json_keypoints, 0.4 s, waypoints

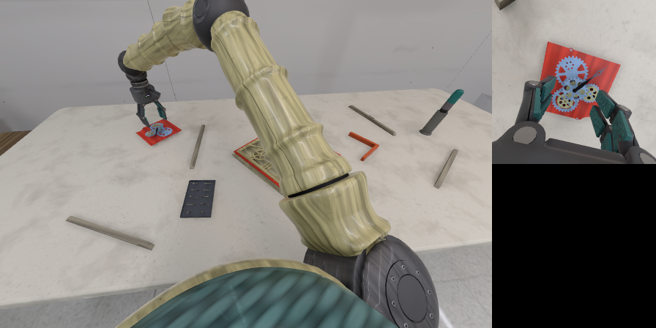R 959 -151 836, 0 0 -100, -20 98 0, 71. Base. Head -37 45. Camera 115 -49 1280, 57 -42 -71, -60 -80 0
{"arm": {"points": [958.6, -151.5, 956.2, 967.6, -196.3, 836.2, 949.7, -106.7, 836.2]}, "base": [0.0, 0.0, 0.000], "head": [-0.639, 0.784]}

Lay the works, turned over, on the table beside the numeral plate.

{"arm": {"points": [961.9, -146.3, 911.0, 970.0, -189.3, 791.2, 953.3, -105.0, 790.7]}, "base": [0.0, 0.0, 0.001]}
